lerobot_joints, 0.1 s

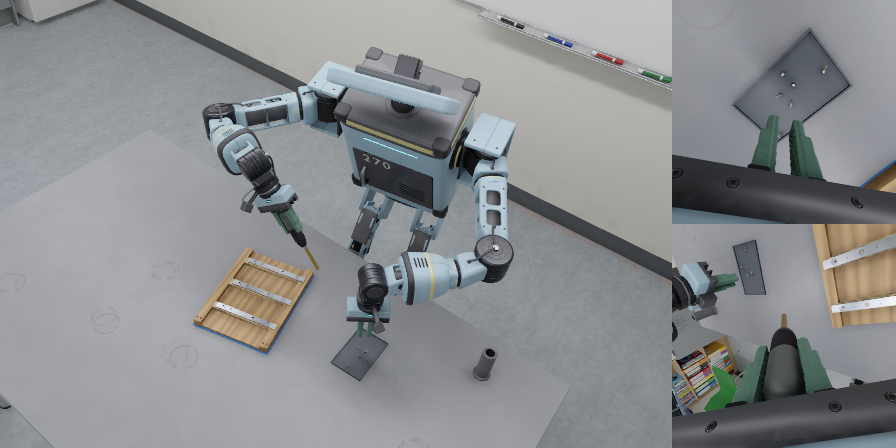R joints 106 50 -70 110 -74 74 58, 477 -130 1017, -1 57 -82, 0 -82 -57, 31. L joints 103 28 -87 83 -100 86 83, 563 150 842, 0 0 -100, 47 -88 0, 14. Torso joints 414. Base. Camera 1515 462 2212, -65 -29 -70, -47 88 7
{"right_j1.pos": 106.2, "right_j2.pos": 49.8, "right_j3.pos": -70.2, "right_j4.pos": 109.6, "right_j5.pos": -73.7, "right_j6.pos": 73.8, "right_j7.pos": 57.9, "right_grip.pos": 28, "left_j1.pos": 103.5, "left_j2.pos": 28.1, "left_j3.pos": -87.5, "left_j4.pos": 82.7, "left_j5.pos": -100.5, "left_j6.pos": 85.5, "left_j7.pos": 82.8, "left_grip.pos": 12, "t1.pos": 413.8, "forward.pos": 0.0, "left.pos": 0.0, "turn_left.pos": 0.0}

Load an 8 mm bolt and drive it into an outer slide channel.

{"right_j1.pos": 106.1, "right_j2.pos": 49.9, "right_j3.pos": -70.2, "right_j4.pos": 109.6, "right_j5.pos": -73.6, "right_j6.pos": 73.7, "right_j7.pos": 57.8, "right_grip.pos": 0, "left_j1.pos": 103.0, "left_j2.pos": 28.9, "left_j3.pos": -89.2, "left_j4.pos": 82.7, "left_j5.pos": -100.6, "left_j6.pos": 83.5, "left_j7.pos": 62.8, "left_grip.pos": 12, "t1.pos": 414.2, "forward.pos": 0.0, "left.pos": -0.1, "turn_left.pos": 0.0}
